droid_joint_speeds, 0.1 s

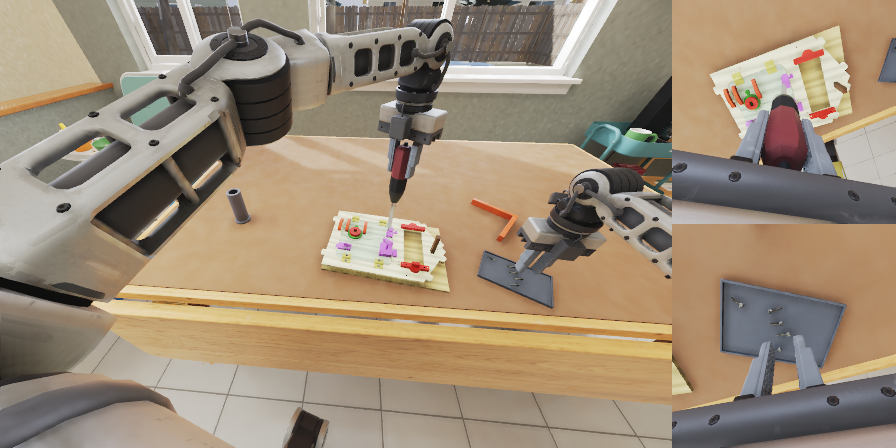R joints 66 35 -60 66 -114 96 15, 556 -277 50, 0 0 -100, 16 -99 0, 23. L joints 105 0 -103 38 -70 93 12, 582 43 223, 1 -1 -100, -42 -91 1, 34. Torso joints 338. Base. Head 20 42. Camera 119 28 458, 70 25 -67, 34 -94 0

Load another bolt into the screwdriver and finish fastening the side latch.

[-0.12, 0.01, -0.03, -0.01, -0.03, -0.14, -0.01, 0.79, 0.00, 0.00, 0.00, -0.01, 0.00, 0.00, 0.00, 1.00, 0.000, 0.000, 0.000, 0.00, 0.00, 0.00]
